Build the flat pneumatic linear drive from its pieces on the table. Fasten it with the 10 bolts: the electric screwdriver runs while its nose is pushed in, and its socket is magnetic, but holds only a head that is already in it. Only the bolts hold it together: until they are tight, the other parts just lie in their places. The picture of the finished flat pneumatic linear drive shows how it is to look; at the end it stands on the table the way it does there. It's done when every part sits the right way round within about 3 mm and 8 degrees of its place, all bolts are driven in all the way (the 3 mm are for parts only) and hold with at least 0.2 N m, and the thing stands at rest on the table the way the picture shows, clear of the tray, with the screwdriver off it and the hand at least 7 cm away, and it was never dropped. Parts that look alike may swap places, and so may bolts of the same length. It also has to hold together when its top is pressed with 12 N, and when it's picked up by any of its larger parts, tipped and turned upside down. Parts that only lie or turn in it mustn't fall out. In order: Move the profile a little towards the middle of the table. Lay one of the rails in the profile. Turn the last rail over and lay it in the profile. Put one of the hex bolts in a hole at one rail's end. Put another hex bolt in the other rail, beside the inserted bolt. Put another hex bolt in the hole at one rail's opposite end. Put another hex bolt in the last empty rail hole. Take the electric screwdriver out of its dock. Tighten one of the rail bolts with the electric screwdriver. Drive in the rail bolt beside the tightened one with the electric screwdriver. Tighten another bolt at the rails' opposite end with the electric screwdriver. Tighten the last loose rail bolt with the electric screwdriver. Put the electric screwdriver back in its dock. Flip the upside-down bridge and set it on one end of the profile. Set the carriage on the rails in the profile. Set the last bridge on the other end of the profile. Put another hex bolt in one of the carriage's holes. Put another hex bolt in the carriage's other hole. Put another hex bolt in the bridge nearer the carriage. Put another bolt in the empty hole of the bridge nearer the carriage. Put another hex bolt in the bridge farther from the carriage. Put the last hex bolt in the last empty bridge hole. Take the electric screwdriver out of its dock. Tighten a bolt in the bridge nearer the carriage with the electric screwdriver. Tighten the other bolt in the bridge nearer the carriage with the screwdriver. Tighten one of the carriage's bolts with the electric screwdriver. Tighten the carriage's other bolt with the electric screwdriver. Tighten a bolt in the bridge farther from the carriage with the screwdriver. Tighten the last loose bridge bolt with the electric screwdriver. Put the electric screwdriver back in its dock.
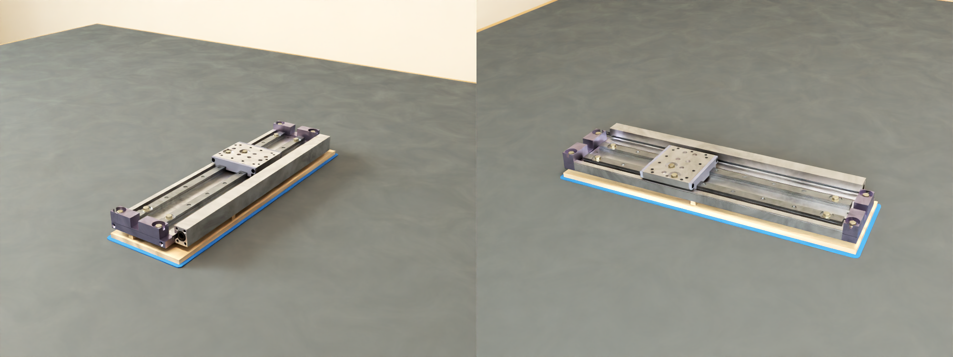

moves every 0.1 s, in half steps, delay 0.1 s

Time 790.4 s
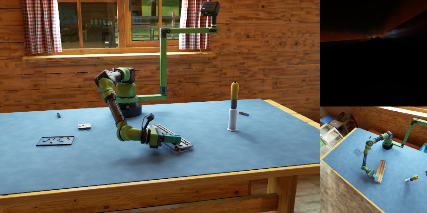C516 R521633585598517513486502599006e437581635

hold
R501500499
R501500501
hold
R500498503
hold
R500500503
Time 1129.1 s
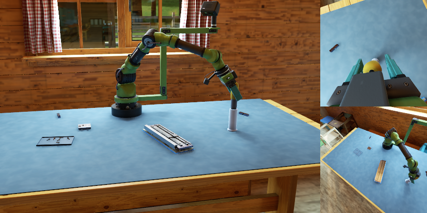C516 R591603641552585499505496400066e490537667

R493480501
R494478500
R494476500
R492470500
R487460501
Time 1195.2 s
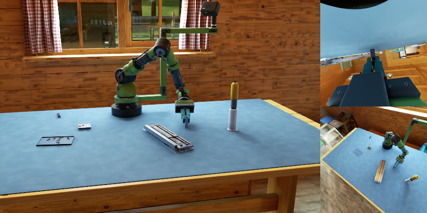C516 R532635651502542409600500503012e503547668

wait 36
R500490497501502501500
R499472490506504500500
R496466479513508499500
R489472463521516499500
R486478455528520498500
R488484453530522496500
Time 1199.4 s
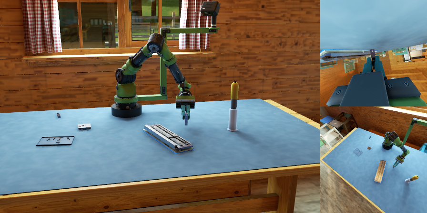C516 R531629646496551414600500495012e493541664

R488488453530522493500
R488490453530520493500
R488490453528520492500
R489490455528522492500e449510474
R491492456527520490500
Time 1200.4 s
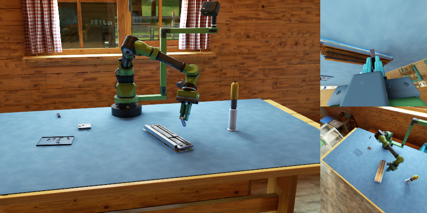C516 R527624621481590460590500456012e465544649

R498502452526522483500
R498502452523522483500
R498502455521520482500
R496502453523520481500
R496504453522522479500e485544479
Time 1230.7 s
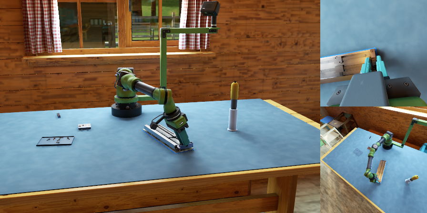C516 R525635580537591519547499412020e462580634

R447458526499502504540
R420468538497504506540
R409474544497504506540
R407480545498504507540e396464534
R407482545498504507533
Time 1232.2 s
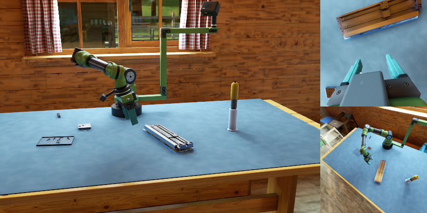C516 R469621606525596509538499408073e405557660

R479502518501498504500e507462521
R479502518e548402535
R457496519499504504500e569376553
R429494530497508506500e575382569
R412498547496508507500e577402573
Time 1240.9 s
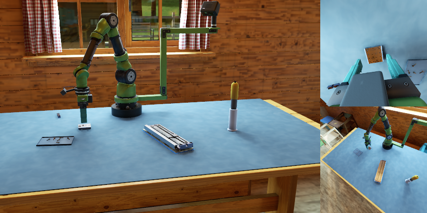C516 R407635651499600500523500403073e436517691

R504532499
R500526500
R500520500
R500510500
hold
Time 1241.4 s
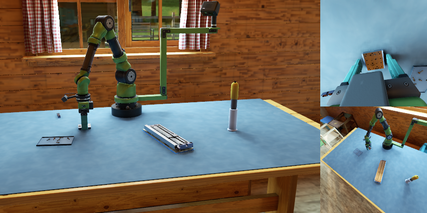C516 R407643651499600500523500403073e432520685

hold
R500500500500500500460
R500500500500500500460
R500500500500500500460
hold
R500500500500500500460
R500500500500500500490
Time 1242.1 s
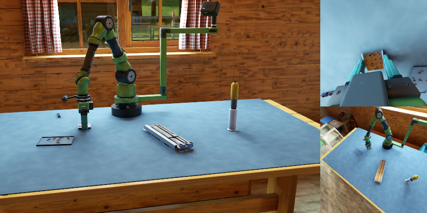C516 R407643651499600500523500403056e432520685

R500500500500500500490
R500500500500500500490
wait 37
R501490499500504500500
R504474493500508500500
R513464485500516500500
R526466475500526500500
R532472469500534500500
R534478469500536500500
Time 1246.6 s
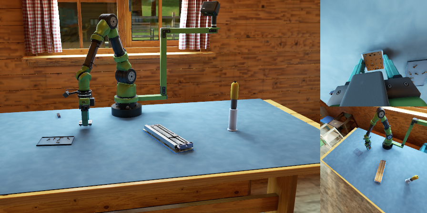C516 R410636648499600500511500401056e437517688

R534484469500536500500
R536488468500536500500
R536488468499536499500
R533486471499536499500
R534484472500536500500
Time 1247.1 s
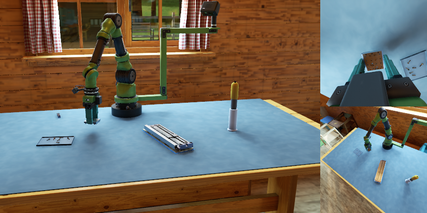C516 R420631639499600500476500403056e442517687

R536484471500536500500
R537486469500536500500
R537488469500538497500
R537490472499538499500
R539492474500536500500
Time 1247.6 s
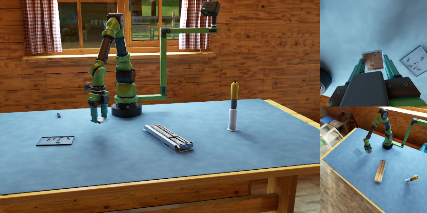C516 R430628631499600501444500417056e446517685

R540492475500536500500
R543494475500536500500
R544494474500536500500
R543494475499536499500
R544494477499536499500
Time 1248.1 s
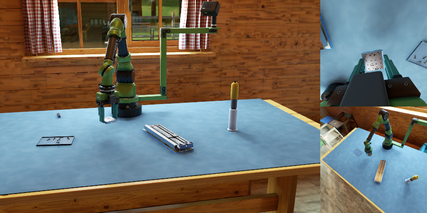C516 R442626624499600501419500441056e450517682

R548494478500538500500
R548496478500538500500
R546498481500536500500
R544498482499536499500
R544500482499536499500
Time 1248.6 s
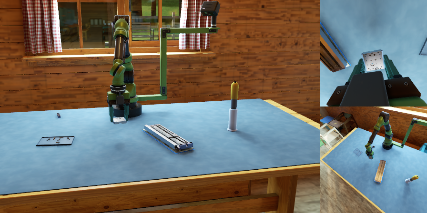C516 R455624619499600501404499473056e455519679

R545502484500536500500
R548502487500536500500
R551502487500536500500
R555504485500536500500
R555504485499536499500
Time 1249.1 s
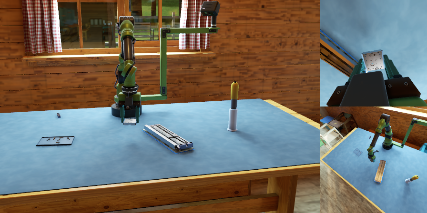C516 R468625615500600500400500508056e460520676

R554504489499538499500
R554506489500538500500
R557506487500536500500
R557508487499536499500
R558508488499536499500
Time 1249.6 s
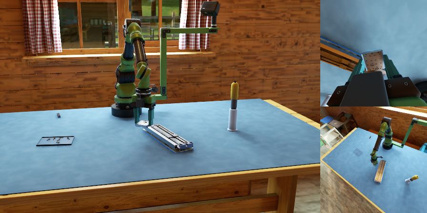C516 R484626612500600500409500542056e468523673

R560506487500536500500
R560506487500536500500
R558506485500536500500
R557508487499536499500
R554510489499536499500
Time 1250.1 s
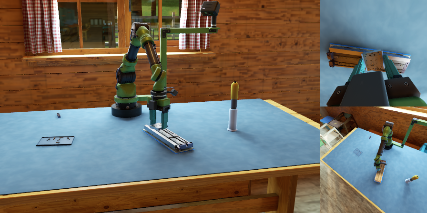C516 R500628609500600500429500570056e477528670

R552510491500534500500
R543512492500528500500
R526518495500518500500
R514516497499510499500
hold
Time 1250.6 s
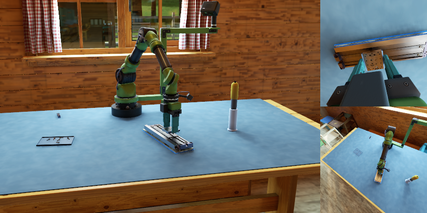C516 R512632607500600500451500587056e486534667

R500502500
hold
R500500500
R500500500501500501500
hold
hold
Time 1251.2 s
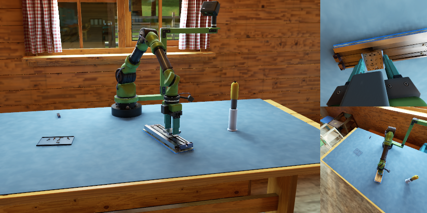C516 R513633606500600500453501588056e486534667

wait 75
R501506499
R501516496500500497500
R501518496
R500514497
R500508497
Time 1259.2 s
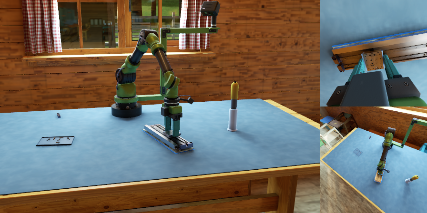C516 R513635606501600500453501588056e486535666

hold
R500502500
R501500501
R504500501
hold
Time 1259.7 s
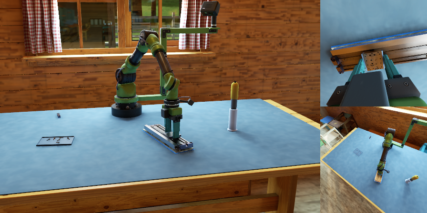C516 R513637606501600500453501588056e487536665

hold
R506500500
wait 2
R506502500
R506502497
R506502500
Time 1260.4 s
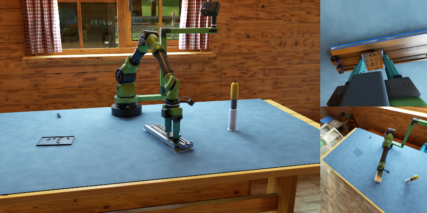C516 R513637606501600500453500588056e487536665

R504502501
R504504501
hold
R503506500
R503508500
hold
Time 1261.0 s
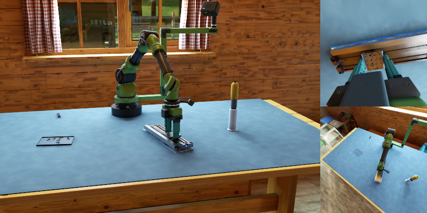C516 R513637605501600500453501588056e487536665

R503508500500500500500
hold
hold
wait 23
R504504501
R504502501
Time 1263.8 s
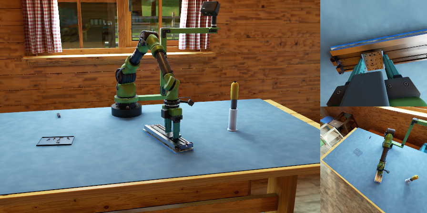C516 R513637605501600501453500588056e487537665

R503502503
hold
R501504504
R503504503
R503504500
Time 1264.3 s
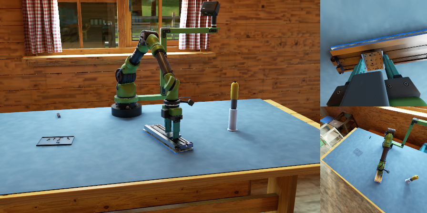C516 R513637606501600500453501588056e487536665

R506502497
R506500497
hold
R504500499
hold
R503502500
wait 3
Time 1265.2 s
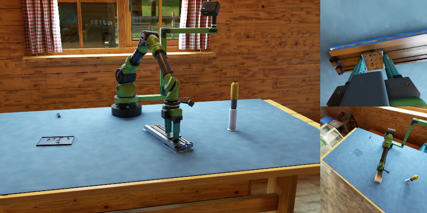C516 R513638606501600500453500588056e487537665

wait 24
R501502499499500499514
R501502499499500499507
hold
hold
hold
R500500500
hold
hold
hold
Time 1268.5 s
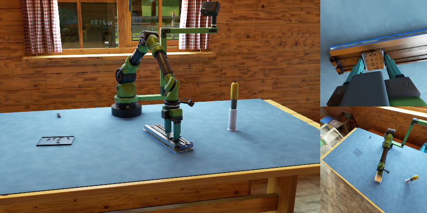C516 R513638605502600500453501588063e487537665

hold
hold
hold
hold
hold
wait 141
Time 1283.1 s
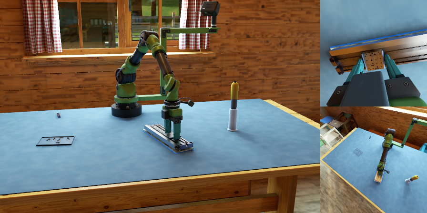C516 R513638605502600500453501588063e487537665

hold
hold
hold
hold
hold
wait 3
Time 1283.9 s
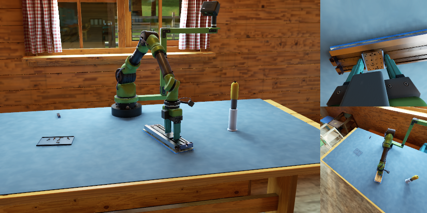C516 R513638605502600500453501588063e487537665

hold
hold
hold
hold
hold
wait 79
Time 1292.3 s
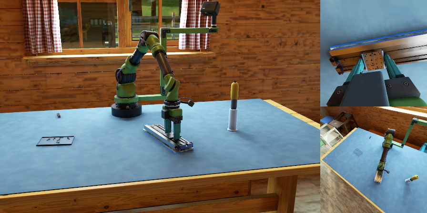C516 R513638605502600500453501588063e487537665

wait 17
R499496501
R492480500500498500500
R479462501501496499466
R449460508504490496500
R422468514504486493500
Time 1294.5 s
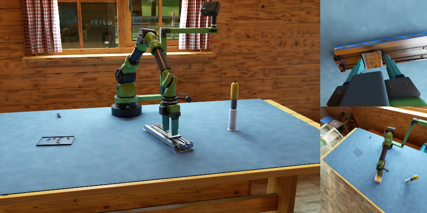C516 R510633606502600501451501587063e485534666

R405476514506482492500
R401482513506480492500
R402486514506480492500
R405484517507480493500
R406484521509478492500
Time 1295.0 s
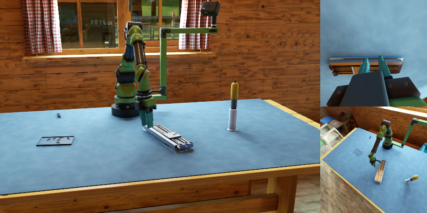C516 R484627609510599507436501577029e469526668

R402484523509478492500
R399484523509478492500
R402486523510478493500
R401488524510476493500
R401490527510476493500
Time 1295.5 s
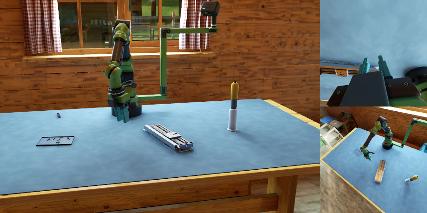C516 R456622615515597518422500562029e456524669

R403490530510476493500
R406490533511476495500
R408494537511476495500
R406496538511474495500
R407498543511474495500
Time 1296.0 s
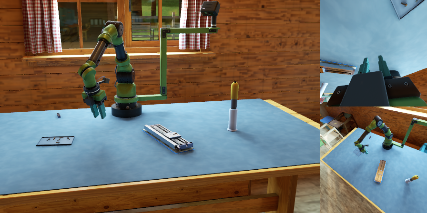C516 R430620623515594531410500543029e446526668

R409500547513474496500
R412500555513474496500
R414500561514474497500
R417504567513474499500
R417508570513474499500
